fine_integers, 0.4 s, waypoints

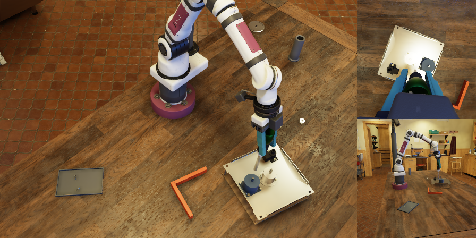R 438 -52 981, 26 0 -97, -4 -100 -1, 34. Camera 673 -657 1880, -42 44 -79, 70 71 2
43757,-5163,98107,-31101,661,-4101,3401

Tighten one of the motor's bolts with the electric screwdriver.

44351,-6731,96973,-31179,1023,-4208,2412
